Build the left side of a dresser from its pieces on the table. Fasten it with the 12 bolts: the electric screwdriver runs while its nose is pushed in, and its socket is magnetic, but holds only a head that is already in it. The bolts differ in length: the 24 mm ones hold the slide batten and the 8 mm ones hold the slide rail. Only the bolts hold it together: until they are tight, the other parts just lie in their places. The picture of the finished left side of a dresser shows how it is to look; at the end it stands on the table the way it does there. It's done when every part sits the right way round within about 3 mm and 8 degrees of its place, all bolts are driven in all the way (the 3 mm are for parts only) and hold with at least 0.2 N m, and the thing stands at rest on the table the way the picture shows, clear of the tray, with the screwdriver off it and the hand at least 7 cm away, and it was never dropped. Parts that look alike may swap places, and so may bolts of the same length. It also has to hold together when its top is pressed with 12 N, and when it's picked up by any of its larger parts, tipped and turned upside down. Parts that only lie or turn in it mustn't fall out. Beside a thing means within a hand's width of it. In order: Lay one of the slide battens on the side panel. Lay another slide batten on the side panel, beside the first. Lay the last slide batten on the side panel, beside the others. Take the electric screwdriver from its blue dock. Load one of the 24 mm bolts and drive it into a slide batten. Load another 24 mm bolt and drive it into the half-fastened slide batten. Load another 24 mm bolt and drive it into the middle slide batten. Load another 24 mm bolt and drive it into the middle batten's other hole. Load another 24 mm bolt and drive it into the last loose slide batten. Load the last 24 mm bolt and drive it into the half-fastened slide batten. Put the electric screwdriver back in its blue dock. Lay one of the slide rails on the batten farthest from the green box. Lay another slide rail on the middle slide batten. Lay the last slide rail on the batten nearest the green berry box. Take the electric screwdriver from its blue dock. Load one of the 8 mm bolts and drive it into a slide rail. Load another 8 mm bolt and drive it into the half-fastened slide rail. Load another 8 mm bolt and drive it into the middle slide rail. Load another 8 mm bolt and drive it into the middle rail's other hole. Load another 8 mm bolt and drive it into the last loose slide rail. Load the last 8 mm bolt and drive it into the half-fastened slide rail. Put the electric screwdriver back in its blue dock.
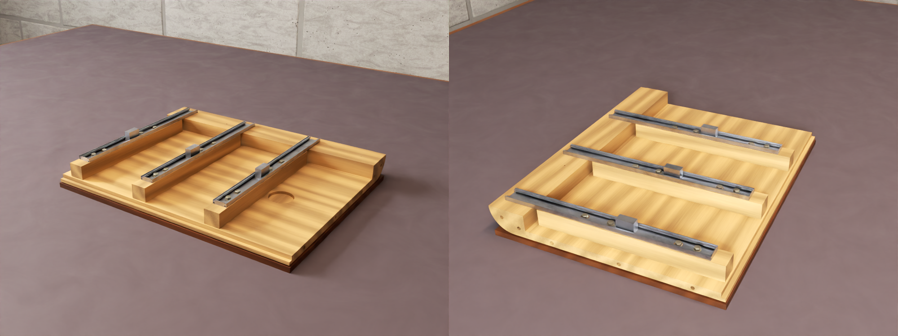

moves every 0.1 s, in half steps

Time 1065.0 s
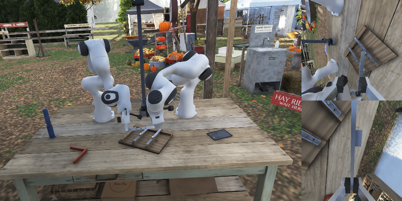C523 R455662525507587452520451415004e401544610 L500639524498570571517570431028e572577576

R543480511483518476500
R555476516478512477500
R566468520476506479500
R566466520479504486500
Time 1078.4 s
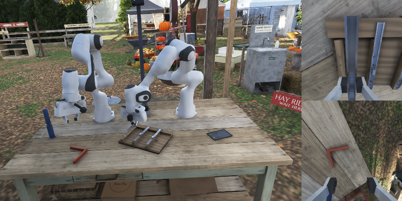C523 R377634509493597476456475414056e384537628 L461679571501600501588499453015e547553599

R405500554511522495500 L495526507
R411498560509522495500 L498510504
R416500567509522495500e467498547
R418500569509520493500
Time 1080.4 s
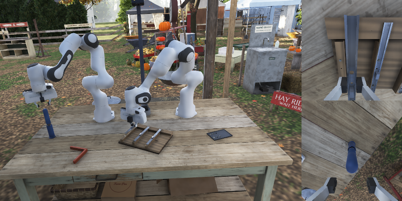C523 R303636579501600500414501449056e373539665 L461681571500600500589500454015e545555598

hold
hold
hold
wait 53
L498502502
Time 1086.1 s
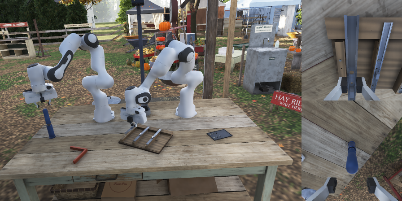C523 R303636578501600500414501449056e373539665 L461681571500600500589500454015e545555598

L489508505
L479516510498500502500
L472522513
L472524515
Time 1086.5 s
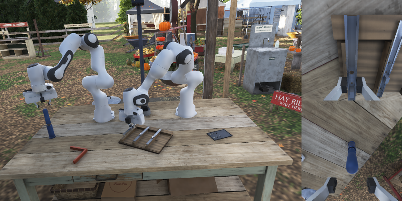C523 R304636578501600500414501449056e373539665 L457684573500600499589500454015e542557597

L481522510e486520484
L491522505
L498518500
L500512502
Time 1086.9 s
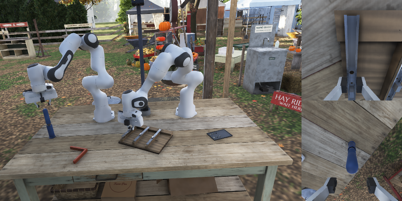C523 R303636579501600500414501449056e373539665 L454689575500600499589500454015e539561594

L500508500
L500506500
L500504500
L498502500
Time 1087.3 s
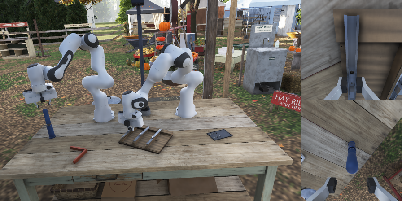C523 R303636578501600500414501449056e373539665 L454690575500600499589500454015e538562593

L500504500
hold
L500502500
L500502500
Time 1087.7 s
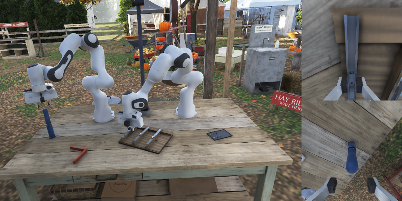C523 R303636578501600500414501449056e373539665 L454691575500600499589500454015e538562593

L500504500
hold
L500502500
hold
L500502500
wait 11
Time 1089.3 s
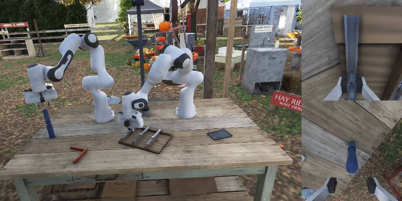C523 R303636578501600500414501449056e373539665 L454692575500600499589500454015e538563593

hold
hold
hold
hold
hold
hold
hold
hold
hold
hold
hold
hold
hold
hold
L500502498
L498502498
hold
L498504498
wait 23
L498502496
hold
hold
hold
hold
hold
hold
hold
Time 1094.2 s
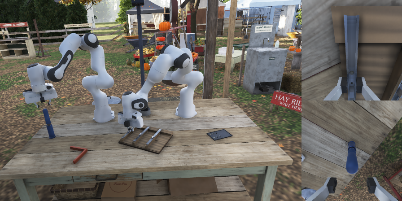C523 R303636578501600500414501449056e373539665 L454692575500600499589500454015e538563593

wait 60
L496504498
hold
hold
hold
hold
hold
hold
hold
hold
hold
hold
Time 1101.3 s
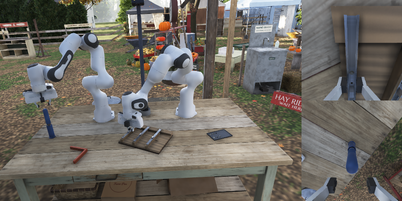C523 R303636578501600500414501449056e373539665 L454692574500600499589500454015e538563593

hold
hold
hold
hold
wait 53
